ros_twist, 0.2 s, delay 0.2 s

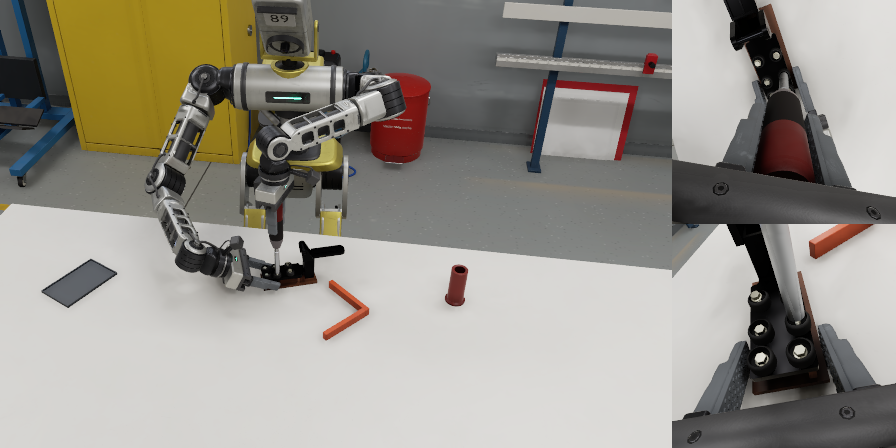R 483 -13 16, -23 86 -46, 96 26 0, 58. L 494 3 184, 1 -1 -100, 96 -29 1, 33. Base. Camera 1684 150 1055, -81 -1 -59, -3 100 2

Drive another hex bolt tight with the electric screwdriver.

right_twist: {linear: {x: 0.000, y: 0.000, z: 0.000}, angular: {x: 0.00, y: 0.00, z: 0.00}}
right_gripper: {position: 0.045}
left_twist: {linear: {x: -0.001, y: -0.007, z: 0.006}, angular: {x: 0.00, y: 0.00, z: 0.01}}
left_gripper: {position: 0.010}
cmd_vel: {linear: {x: 0.000, y: 0.000}, angular: {z: 0.00}}
